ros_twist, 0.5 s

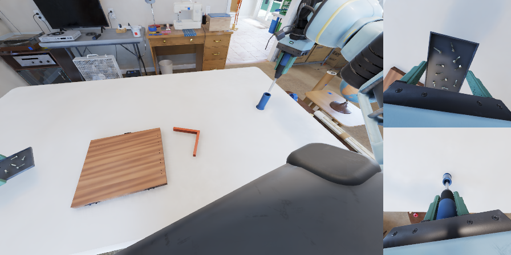R 560 -634 989, 0 0 -100, 100 0 0, 32. L 581 451 876, 0 0 -100, 95 32 0, 96. Base. Head -24 50. Camera 200 -31 1261, 59 -26 -77, -41 -91 0

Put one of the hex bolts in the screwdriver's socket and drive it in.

right_twist: {linear: {x: 0.001, y: 0.001, z: 0.012}, angular: {x: 0.00, y: 0.00, z: 0.00}}
right_gripper: {position: 0.000}
left_twist: {linear: {x: 0.000, y: 0.000, z: 0.000}, angular: {x: 0.00, y: 0.00, z: 0.00}}
left_gripper: {position: 0.086}
cmd_vel: {linear: {x: 0.000, y: 0.000}, angular: {z: 0.000}}
head: {pan: 0.00, tilt: 0.00}
